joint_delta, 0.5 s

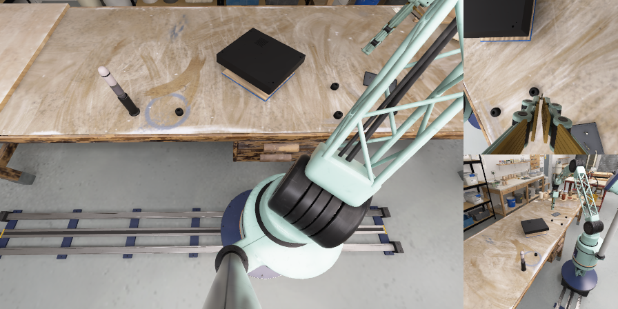R joints 63 37 93 12 66 -90, 417 -623 176, 6 33 -94, 34 -89 -29, 6. Torso joints 6. Base. Head -26 65. Camera 35 183 653, 38 -19 -91, -44 -90 0

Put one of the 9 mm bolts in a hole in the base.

R528519545727592707498 B500500500 E500500
